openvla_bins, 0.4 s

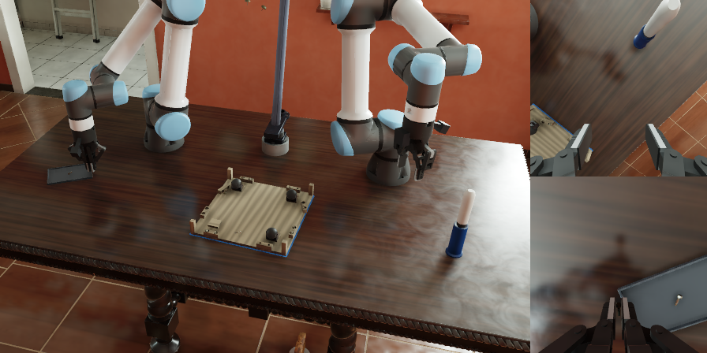R -594 -41 1880, 0 83 56, -99 -5 9, 6. L 376 -25 1430, 0 82 57, 43 51 -74, 63. Camera 1075, 1 -83 -56

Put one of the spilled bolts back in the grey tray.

100 123 145 127 147 140 0 128 128 128 128 128 128 187
